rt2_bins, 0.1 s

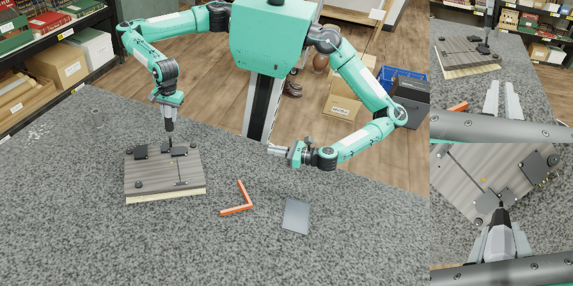R 567 -226 991, 0 1 -100, 9 -100 -1, 32. L 492 182 928, 0 -98 -22, -100 0 0, 9. Base. Camera 1359 272 1751, -67 -25 -69, -40 91 6

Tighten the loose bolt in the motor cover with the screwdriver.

0 128 128 128 128 128 128 204 128 128 128 128 128 128 233 128 128 128
